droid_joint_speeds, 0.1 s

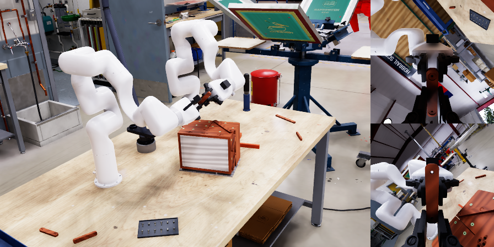R joints 4 -17 4 152 97 85 -90, 372 -43 324, 0 100 0, 71 0 -71, 16. L joints 23 -13 -7 144 100 76 -87, 399 3 350, 0 -100 0, 71 0 -71, 16. Camera 1299 -1315 907, -57 73 -39, 80 59 -7

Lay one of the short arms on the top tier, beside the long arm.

[0.00, 0.00, 0.00, 0.00, 0.00, 0.00, 0.00, 0.66, 0.00, 0.00, 0.00, 0.00, 0.00, 0.00, 0.00, 1.00]
